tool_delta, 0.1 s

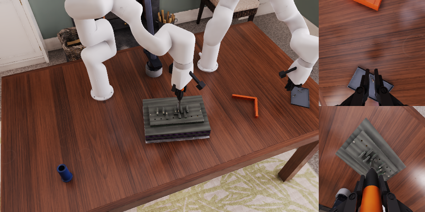R 98 846 794, 1 100 0, -61 0 -79, 30. L 698 1010 976, -13 99 -8, -19 5 98, 10. Camera 1861, 0 77 64, 100 -1 0

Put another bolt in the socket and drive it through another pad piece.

R500500499500500500470 L444512501498487502500
